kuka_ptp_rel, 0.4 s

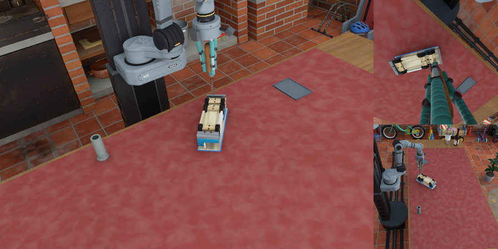R joints -39 22 -7 121 -22 78 95, 401 165 224, 1 0 -100, -98 18 -1, 32. Torso joints 676. Base. Camera 1429 -386 906, -72 29 -63, 46 88 -13

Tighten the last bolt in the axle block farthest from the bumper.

PTP_REL {A1 -0.31, A2 0.17, A3 0.17, A4 1.03, A5 0.51, A6 -1.52, A7 0.68}
GRIP(0.0)
